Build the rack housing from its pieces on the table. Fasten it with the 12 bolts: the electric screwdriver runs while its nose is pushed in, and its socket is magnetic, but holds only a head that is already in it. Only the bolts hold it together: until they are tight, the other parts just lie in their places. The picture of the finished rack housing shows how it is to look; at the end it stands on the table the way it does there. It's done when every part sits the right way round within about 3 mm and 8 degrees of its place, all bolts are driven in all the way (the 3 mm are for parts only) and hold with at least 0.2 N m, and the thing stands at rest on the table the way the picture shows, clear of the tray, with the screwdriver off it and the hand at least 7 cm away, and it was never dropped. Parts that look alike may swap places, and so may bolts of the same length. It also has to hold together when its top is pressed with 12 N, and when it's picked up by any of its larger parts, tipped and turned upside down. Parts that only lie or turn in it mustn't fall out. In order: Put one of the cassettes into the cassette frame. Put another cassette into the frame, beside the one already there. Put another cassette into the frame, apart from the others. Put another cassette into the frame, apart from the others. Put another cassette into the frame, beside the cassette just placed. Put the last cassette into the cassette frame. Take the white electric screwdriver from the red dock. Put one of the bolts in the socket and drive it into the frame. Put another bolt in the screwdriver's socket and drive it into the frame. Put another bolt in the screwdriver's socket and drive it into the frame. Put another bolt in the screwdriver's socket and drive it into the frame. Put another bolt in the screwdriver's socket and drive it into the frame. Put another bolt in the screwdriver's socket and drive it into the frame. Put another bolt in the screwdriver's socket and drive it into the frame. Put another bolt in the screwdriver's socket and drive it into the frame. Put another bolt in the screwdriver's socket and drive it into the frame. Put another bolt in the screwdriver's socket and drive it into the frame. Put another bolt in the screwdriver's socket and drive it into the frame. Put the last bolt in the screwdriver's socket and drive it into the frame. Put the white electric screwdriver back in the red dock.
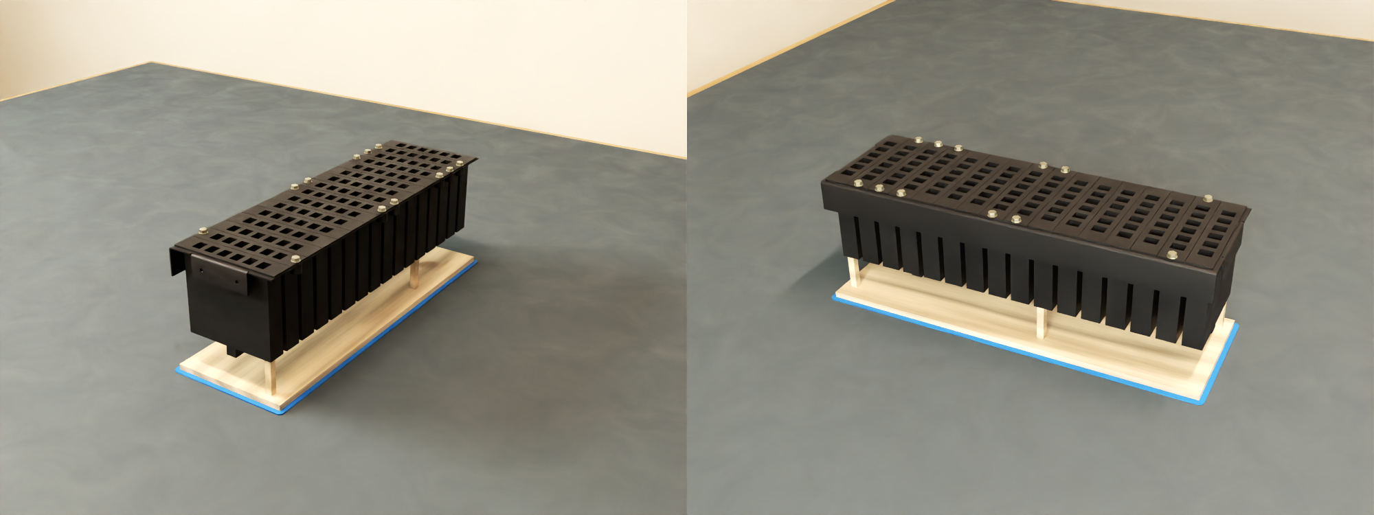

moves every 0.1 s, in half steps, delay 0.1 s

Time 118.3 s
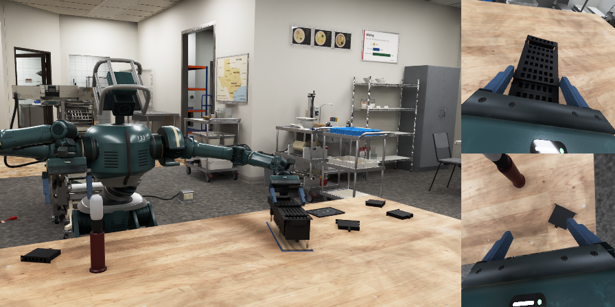C508 R378581556512597477414499450110e298542581 L555594608507550414400500492093e512566720

L500504502
hold
L500502500500500500514
L500502500500500500509
hold
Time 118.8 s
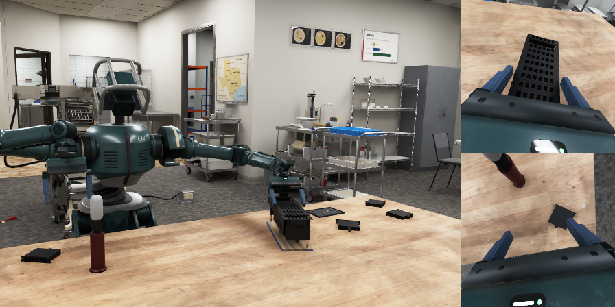C508 R378581556513597477414499450110e298542581 L555595608507550414400500492102e512567720

hold
hold
hold
hold
hold
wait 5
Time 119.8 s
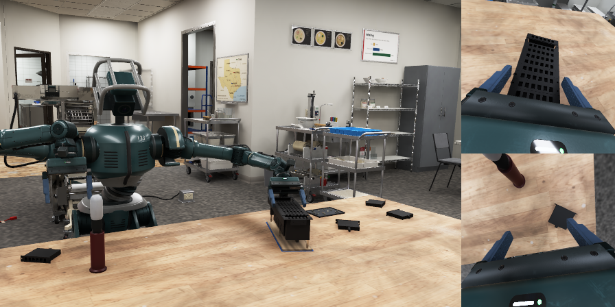C508 R378581556512597477414499450110e298542581 L555595608507550414400500492102e512567720

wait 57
R503500508504500497500 L500494500
R507502523511500489500 L500486500
R518502545523498477500 L494480501508502501508
R532500567537498464500 L485478504518506500500
R543492576546502454500 L471482508532512500500
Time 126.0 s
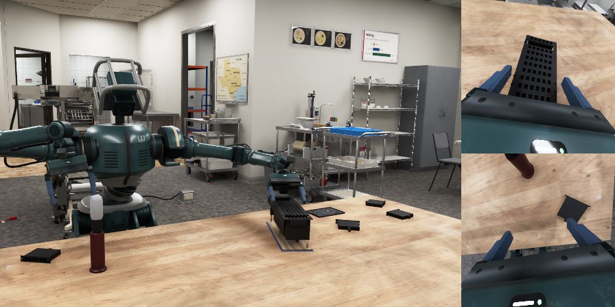C508 R381581563525596490415517450110e296543582 L554592608505553416400500494106e512566720

R551478571549508448500 L456492514550520500500
R555462556549514446500 L447496519561530496500
R556448533549520446500 L443498523562538492500e509472433
R553438511547528446500e478516517 L436498524558548489500
R548432488547534448500 L436494524552558485500e501476434
